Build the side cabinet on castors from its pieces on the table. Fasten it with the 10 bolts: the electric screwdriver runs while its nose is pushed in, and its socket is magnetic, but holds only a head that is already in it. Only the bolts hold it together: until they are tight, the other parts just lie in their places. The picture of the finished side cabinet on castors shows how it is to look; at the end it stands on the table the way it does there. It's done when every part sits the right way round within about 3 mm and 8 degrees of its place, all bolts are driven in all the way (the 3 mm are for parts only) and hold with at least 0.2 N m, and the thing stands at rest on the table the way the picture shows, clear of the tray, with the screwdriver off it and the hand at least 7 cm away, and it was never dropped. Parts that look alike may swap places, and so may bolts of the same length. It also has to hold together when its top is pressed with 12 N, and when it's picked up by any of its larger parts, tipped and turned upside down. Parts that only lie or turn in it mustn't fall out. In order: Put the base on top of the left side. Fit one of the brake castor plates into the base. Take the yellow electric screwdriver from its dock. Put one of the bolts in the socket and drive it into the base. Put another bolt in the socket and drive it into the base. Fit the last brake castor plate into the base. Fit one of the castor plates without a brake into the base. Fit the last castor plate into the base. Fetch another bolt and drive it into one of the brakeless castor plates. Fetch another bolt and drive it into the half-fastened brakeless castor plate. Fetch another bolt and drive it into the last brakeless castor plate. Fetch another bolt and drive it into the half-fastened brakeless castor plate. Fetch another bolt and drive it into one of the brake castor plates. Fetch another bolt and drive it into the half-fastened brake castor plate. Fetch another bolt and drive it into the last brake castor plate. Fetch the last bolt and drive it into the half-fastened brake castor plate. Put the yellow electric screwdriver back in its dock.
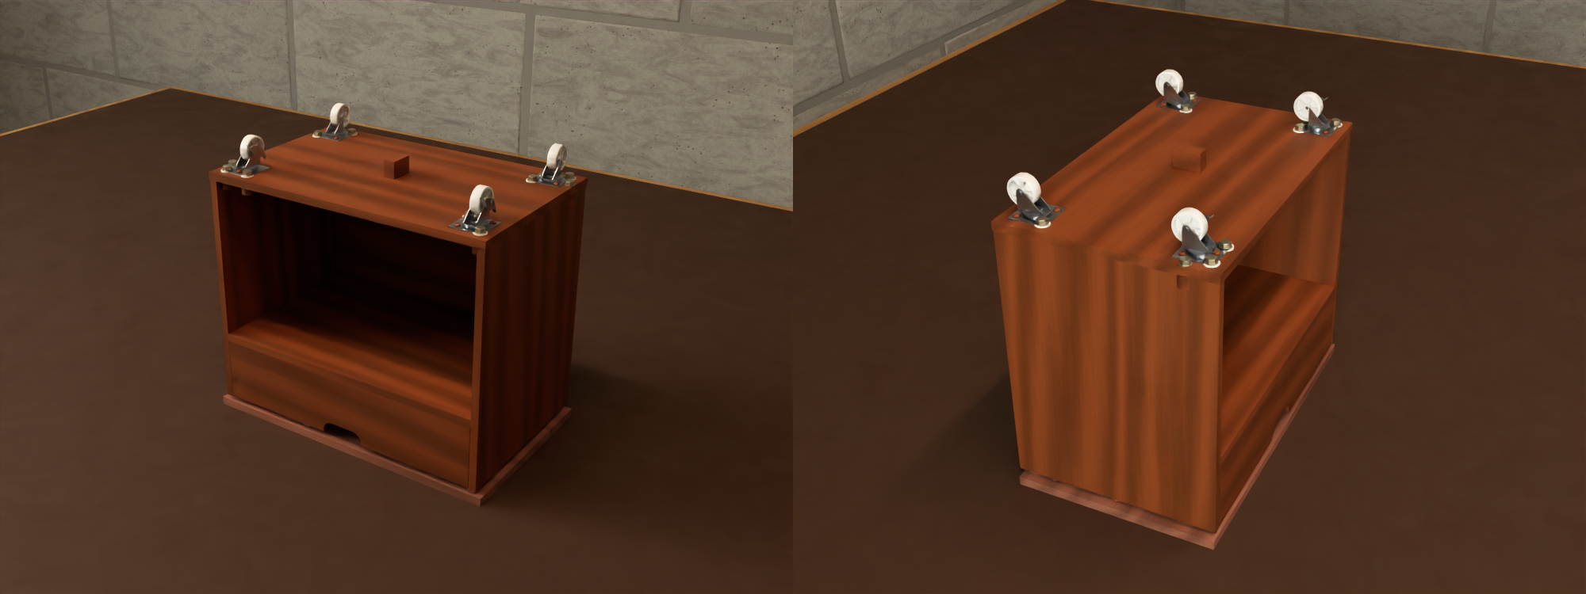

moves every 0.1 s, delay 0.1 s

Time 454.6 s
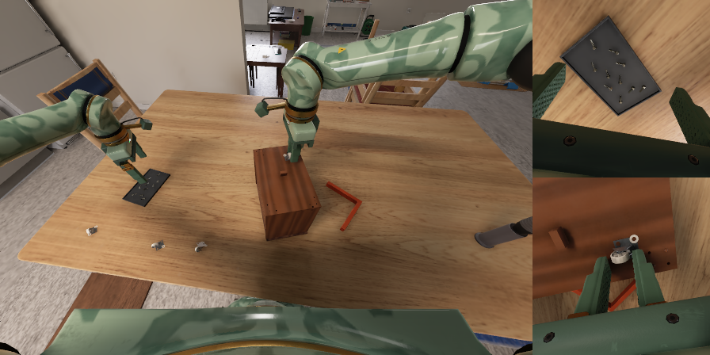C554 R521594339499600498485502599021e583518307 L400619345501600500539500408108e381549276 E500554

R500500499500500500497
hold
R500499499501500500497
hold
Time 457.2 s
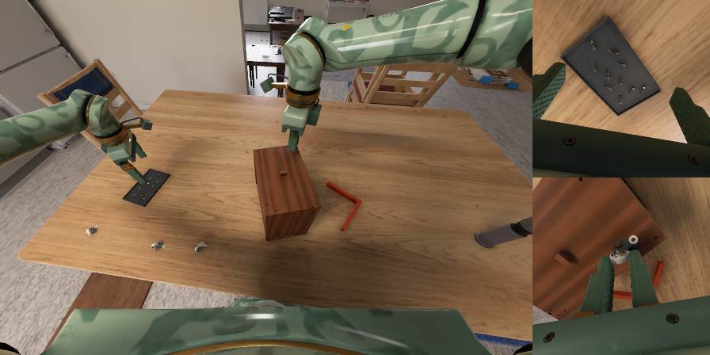C554 R521587342499600499538502593017e582515306 L400619345501600500539500408108e381549276 E500554

R501499505500525500500e497498500
R501499504500526500500
R500499504501526500500
R500500504500525500500
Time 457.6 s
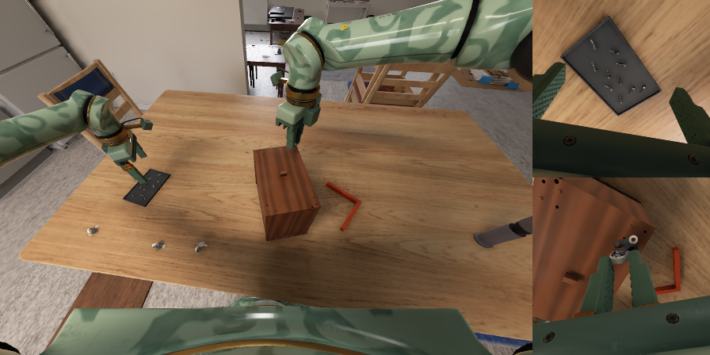C554 R521588344498600499569502573017e581516306 L400620346501600501539500408108e381550277 E500554

R500499504500525500500
R500498504500525500500
R500499504501525499500
R500503504501522499500
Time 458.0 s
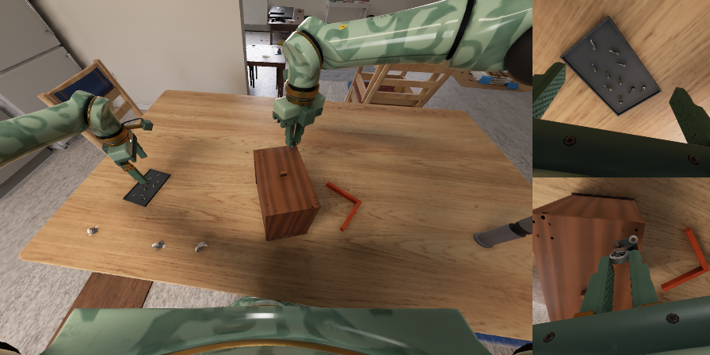C554 R521588346498600500590502543017e580516307 L400620346501600500539500408108e381550277 E500554

R500508503500518500500
R500511501500510500500
R501511499
R500507499
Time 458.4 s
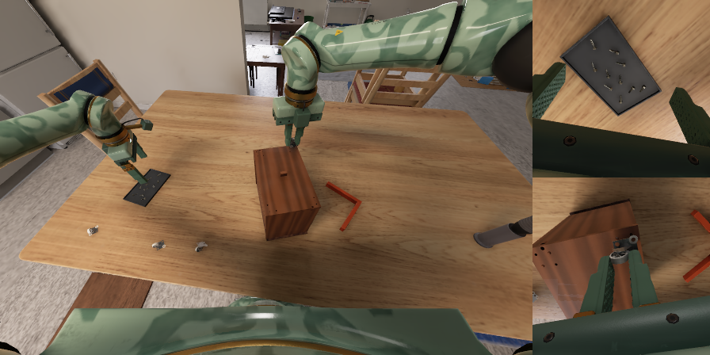C554 R521591348499600500598501519017e579518308 L400620346501600500539500408108e381550277 E500554

hold
hold
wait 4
R500500499500501501500
R500502499
